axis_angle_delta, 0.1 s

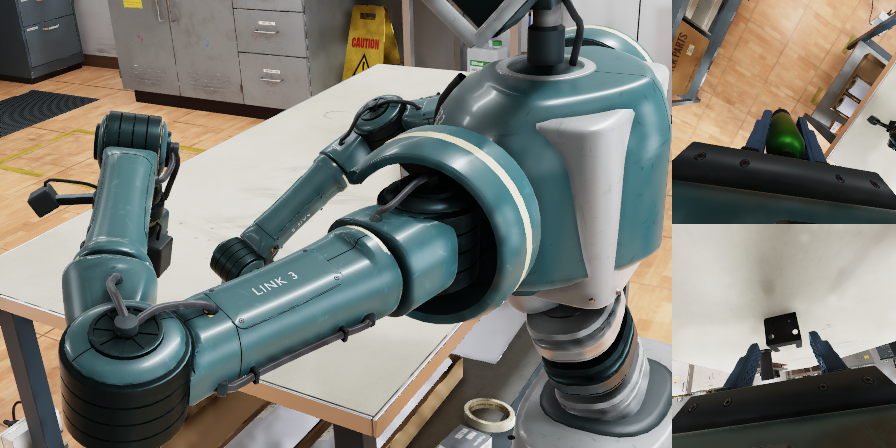R 523 -117 58, 24 -66 -71, 94 34 0, 68. L 373 329 306, 24 8 -97, 32 -95 0, 34. Base. Camera -282 857 776, 52 -75 -42, -84 -54 -7

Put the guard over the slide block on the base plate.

right position: 0.3 -0.9 -0.9; gripper: 6.5
left position: 0.0 0.0 0.1; gripper: 0.0
base: 0.0 0.0 0.0
